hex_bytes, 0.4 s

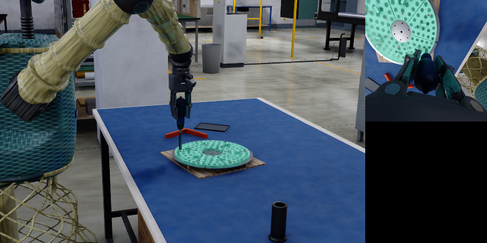R -6 460 1732, -1 100 2, -96 0 -28, 34. Base. Camera 646, 0 27 96, 100 0 0

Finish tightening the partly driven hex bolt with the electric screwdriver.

808802839800800800C91800800800
